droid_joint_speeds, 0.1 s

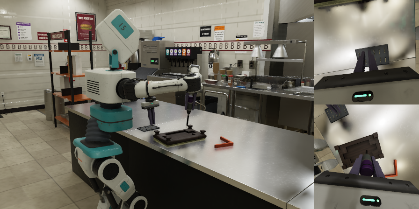R joints 99 45 -88 92 -78 87 -9, 512 -186 217, 7 21 -98, 84 -54 -6, 33. L joints 84 42 -96 106 -99 75 -28, 455 148 49, 7 -9 -99, -100 5 -8, 12. Torso joints 318. Base. Camera -669 -1424 588, 58 79 -20, 80 -60 0

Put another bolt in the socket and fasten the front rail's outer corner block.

[0.10, -0.17, -0.18, -0.23, -0.15, 0.35, 0.37, 1.00, -0.02, -0.20, -0.12, -0.23, 0.02, 0.22, -0.16, 0.90, 0.000, 0.000, 0.000, 0.00]
